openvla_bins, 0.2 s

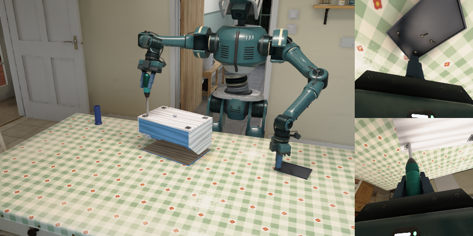R -151 -154 1536, -21 98 -4, 88 17 -44, 34. L 458 214 1459, 0 93 36, 12 36 -93, 0. Base. Camera 757, 0 -93 -36

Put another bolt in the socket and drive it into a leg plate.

128 128 128 128 128 128 2 128 128 128 128 128 128 0 128 128 128
